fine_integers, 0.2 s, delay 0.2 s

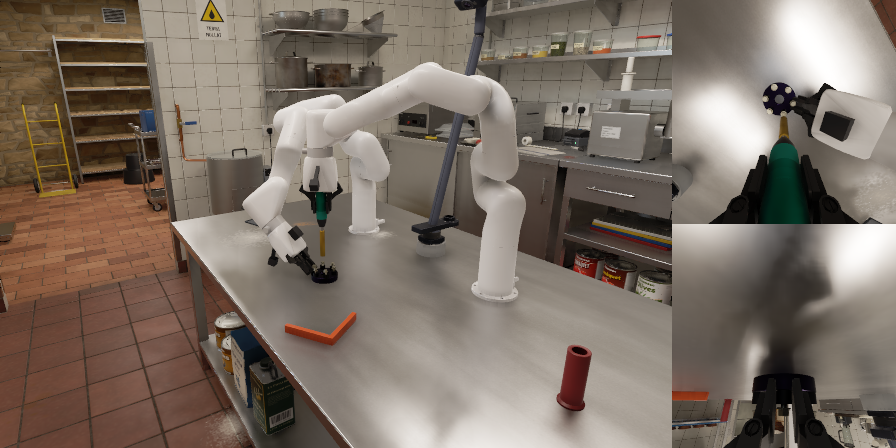R 455 -66 35, -42 54 -73, -79 -61 0, 16. L 403 -58 224, 1 0 -100, 76 -64 0, 33. Camera 1022 1076 584, -48 -82 -31, -86 51 -2
45520,-6561,3487,-23867,11716,9363,1561,40317,-5831,22448,-28467,-13240,-113,3277

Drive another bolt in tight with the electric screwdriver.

45513,-6597,3493,-23875,11718,9359,0,40319,-5826,22541,-28468,-13240,-116,0
